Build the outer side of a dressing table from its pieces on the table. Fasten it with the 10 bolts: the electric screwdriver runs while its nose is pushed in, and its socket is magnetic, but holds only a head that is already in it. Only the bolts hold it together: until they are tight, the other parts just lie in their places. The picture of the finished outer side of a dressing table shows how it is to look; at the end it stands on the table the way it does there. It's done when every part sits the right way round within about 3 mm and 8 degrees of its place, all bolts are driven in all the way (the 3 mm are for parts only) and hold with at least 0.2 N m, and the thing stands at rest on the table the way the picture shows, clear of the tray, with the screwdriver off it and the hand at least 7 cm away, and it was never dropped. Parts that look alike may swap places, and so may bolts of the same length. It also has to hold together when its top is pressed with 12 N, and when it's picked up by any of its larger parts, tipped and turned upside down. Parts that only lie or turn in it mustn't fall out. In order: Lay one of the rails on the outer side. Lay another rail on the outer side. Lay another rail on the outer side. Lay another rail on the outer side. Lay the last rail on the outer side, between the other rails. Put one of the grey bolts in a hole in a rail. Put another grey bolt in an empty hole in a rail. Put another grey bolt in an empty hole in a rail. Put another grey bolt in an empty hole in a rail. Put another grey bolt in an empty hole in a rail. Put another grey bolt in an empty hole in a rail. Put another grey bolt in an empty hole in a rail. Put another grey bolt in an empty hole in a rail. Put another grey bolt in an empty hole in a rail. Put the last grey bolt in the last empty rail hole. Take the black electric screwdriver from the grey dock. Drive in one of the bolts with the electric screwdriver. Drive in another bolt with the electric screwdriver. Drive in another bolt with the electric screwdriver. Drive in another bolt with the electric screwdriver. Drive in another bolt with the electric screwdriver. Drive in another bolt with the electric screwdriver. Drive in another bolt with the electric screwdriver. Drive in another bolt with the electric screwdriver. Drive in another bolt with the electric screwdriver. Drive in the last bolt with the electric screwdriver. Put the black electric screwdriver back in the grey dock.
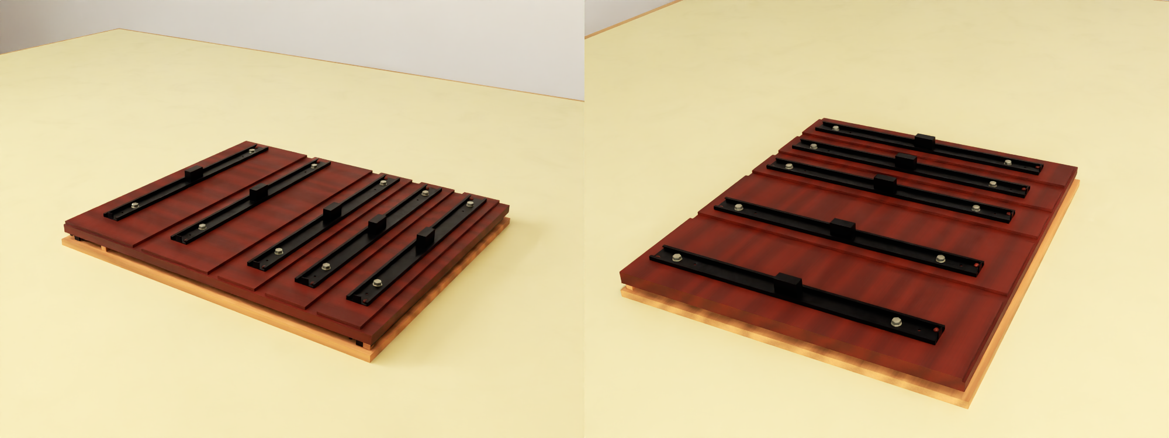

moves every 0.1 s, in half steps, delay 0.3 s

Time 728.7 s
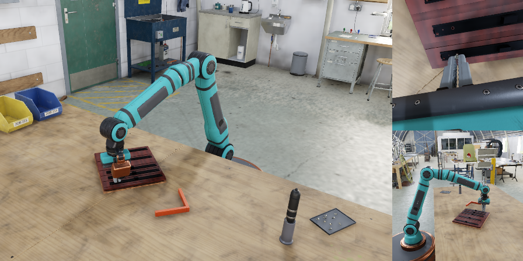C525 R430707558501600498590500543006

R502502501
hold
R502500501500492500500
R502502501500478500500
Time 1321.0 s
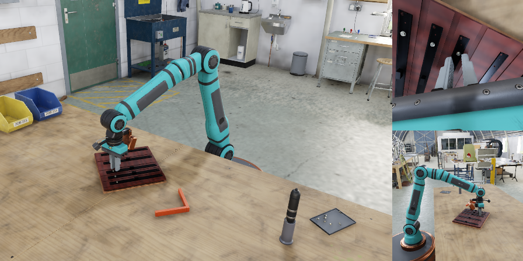C525 R424706582498600503416497554016

R637490467513462494500
R636492468515460494500
R632494466513460496500
R631498465514460496500
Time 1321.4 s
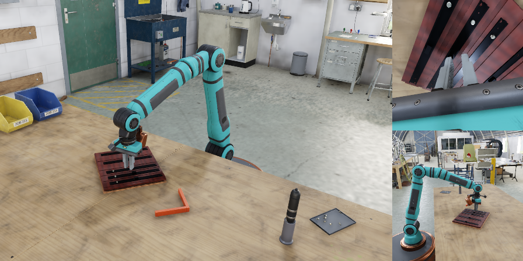C525 R442702577500600508407497537016

R630504465514462497500
R632504463514462496500
R631500461514462497500
R631496460514462498500
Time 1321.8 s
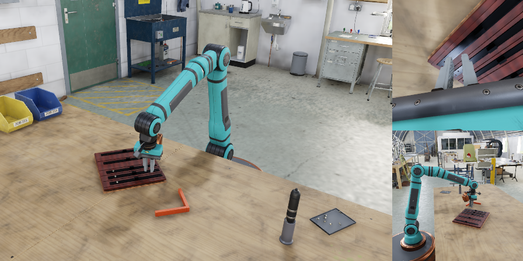C525 R464701571499599516401497514016

R631494462514462500500
R632494463514462501500
R632494464514460502500
R630496463514462503500
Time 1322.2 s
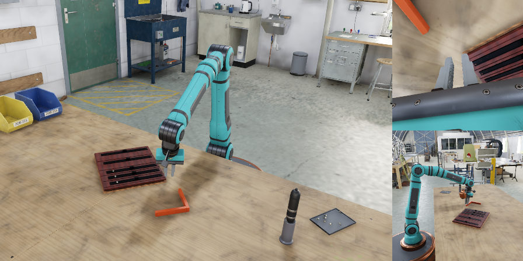C525 R486702564496597524400498492016

R628500461514462504500
R626502461513462504500
R629502462514462503500
R629498462514462504500
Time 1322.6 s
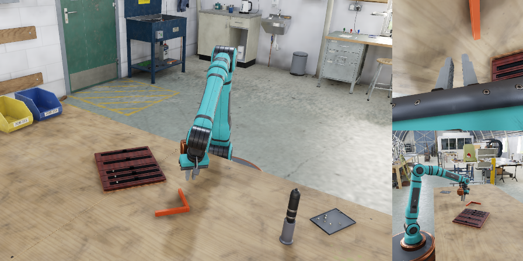C525 R508701558488595530405498469016

R629494462513462505500
R629492461512462507500
R628492459512462508500
R627496457511462509500
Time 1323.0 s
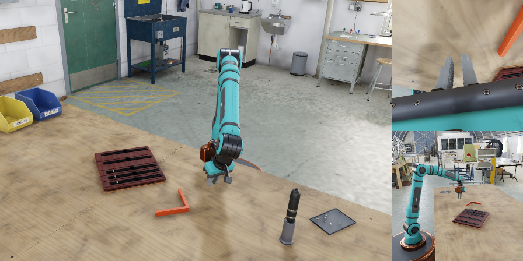C525 R529701551478591534414498448016

R626498458511462509500
R625498460509462508500
R626494460508462509500
R625494460506462511500
